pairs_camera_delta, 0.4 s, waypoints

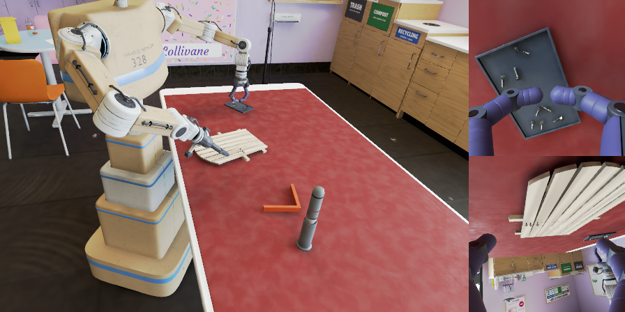R -77 -44 1229, 37 20 90, -72 -56 42, 110, tips 0 -64 146, 0 63 147. L 25 -301 1740, -7 86 51, -87 20 -45, 7, tips 0 12 130, 0 -12 131. Base. Camera 758, 6 -83 -56

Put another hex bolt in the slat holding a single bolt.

R: position x=+0 y=+0 z=+0 thumb thumb_x=+0 thumb_y=+0 thumb_z=+0 index index_x=+0 index_y=+0 index_z=+0 | L: position x=+9 y=+0 z=+5 rotation rx=-0.2 ry=+36.8 rz=+20.8 grip=-1 thumb thumb_x=+0 thumb_y=+0 thumb_z=+0 index index_x=+0 index_y=+0 index_z=+0 | base forward=+0 left=+0 turn_left=+0.0
